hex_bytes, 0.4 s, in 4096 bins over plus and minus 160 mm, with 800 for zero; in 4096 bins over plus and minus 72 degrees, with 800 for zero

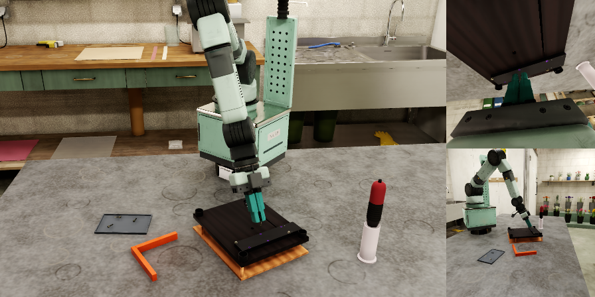R 90 608 942, 22 89 -40, 92 -5 38, 6. Camera 712, 0 40 92, 100 0 0

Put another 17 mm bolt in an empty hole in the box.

8037FE8197FD7FF7F7FFF
